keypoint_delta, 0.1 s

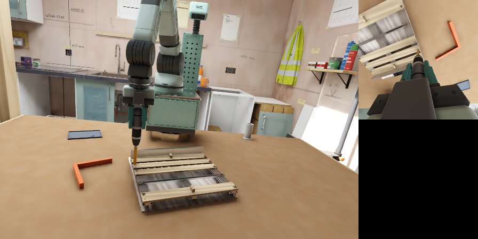R -116 217 652, 0 100 0, -98 0 -18, 31. Camera 1160, 3 27 96, 99 -11 0

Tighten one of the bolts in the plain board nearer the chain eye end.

R500503500470501495530501505
